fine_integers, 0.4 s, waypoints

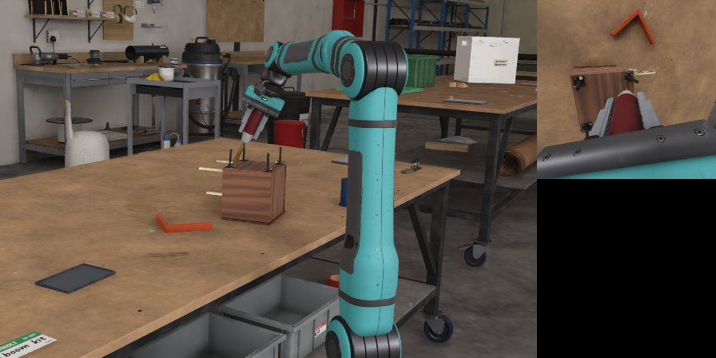R 591 -337 260, 37 16 -92, 82 42 40, 35. Base. Camera -501 1337 555, 51 -83 -21, -85 -53 3
59128,-33663,26007,15037,24400,4839,3494,0,0,0

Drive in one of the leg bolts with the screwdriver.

59141,-33622,25670,14517,24579,4927,0,0,20,1
